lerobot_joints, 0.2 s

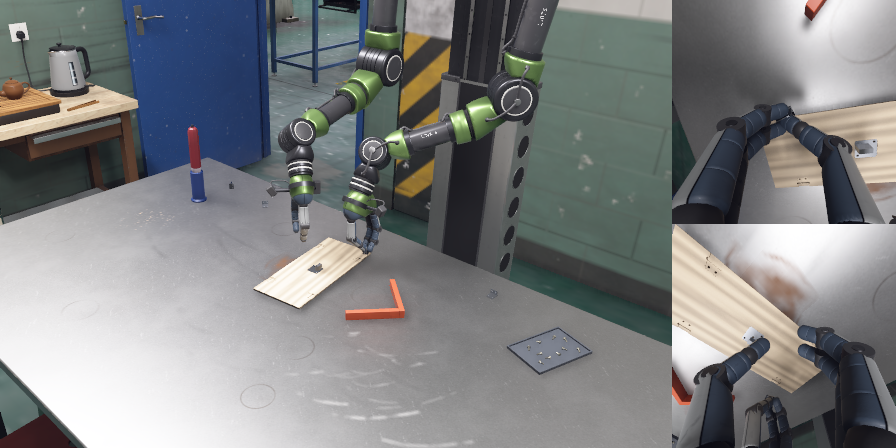R joints -1 -4 80 38 -56 111, 461 -161 91, 0 0 -100, -60 -80 0, 30, tips 0 -24 146, 12 23 146, -12 23 146. L joints -50 2 68 -34 -52 -125, 362 -35 56, -9 15 -99, 98 -16 -11, 0, tips 0 4 144, 12 -4 146, -12 -4 145. Torso joints 828. Base. Camera 1453 824 836, -67 -59 -46, -67 75 2
{"right_j1.pos": -0.6, "right_j2.pos": -3.7, "right_j3.pos": 79.9, "right_j4.pos": 38.2, "right_j5.pos": -55.6, "right_j6.pos": 111.3, "right_grip.pos": 24, "right_thumb_x.pos": 0.0, "right_thumb_y.pos": -24.4, "right_thumb_z.pos": 145.5, "right_index_x.pos": 11.5, "right_index_y.pos": 23.1, "right_index_z.pos": 146.4, "right_middle_x.pos": -11.5, "right_middle_y.pos": 22.6, "right_middle_z.pos": 146.4, "left_j1.pos": -50.2, "left_j2.pos": 2.0, "left_j3.pos": 68.1, "left_j4.pos": -34.0, "left_j5.pos": -52.0, "left_j6.pos": -124.9, "left_grip.pos": 0, "left_thumb_x.pos": 0.0, "left_thumb_y.pos": 4.0, "left_thumb_z.pos": 144.4, "left_index_x.pos": 11.5, "left_index_y.pos": -3.9, "left_index_z.pos": 145.6, "left_middle_x.pos": -11.5, "left_middle_y.pos": -3.6, "left_middle_z.pos": 145.5, "t1.pos": 827.6, "forward.pos": 0.0, "left.pos": 0.0, "turn_left.pos": 0.0}

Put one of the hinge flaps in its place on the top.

{"right_j1.pos": -0.6, "right_j2.pos": -3.8, "right_j3.pos": 79.9, "right_j4.pos": 38.2, "right_j5.pos": -55.6, "right_j6.pos": 111.3, "right_grip.pos": 24, "right_thumb_x.pos": 0.0, "right_thumb_y.pos": -24.9, "right_thumb_z.pos": 145.5, "right_index_x.pos": 11.5, "right_index_y.pos": 23.6, "right_index_z.pos": 146.4, "right_middle_x.pos": -11.5, "right_middle_y.pos": 22.9, "right_middle_z.pos": 146.2, "left_j1.pos": -49.2, "left_j2.pos": 3.4, "left_j3.pos": 66.4, "left_j4.pos": -23.0, "left_j5.pos": -44.1, "left_j6.pos": -146.0, "left_grip.pos": 0, "left_thumb_x.pos": 0.0, "left_thumb_y.pos": -0.8, "left_thumb_z.pos": 141.4, "left_index_x.pos": 11.5, "left_index_y.pos": 1.6, "left_index_z.pos": 142.8, "left_middle_x.pos": -11.5, "left_middle_y.pos": 0.6, "left_middle_z.pos": 143.5, "t1.pos": 827.6, "forward.pos": 0.0, "left.pos": 0.0, "turn_left.pos": 0.0}
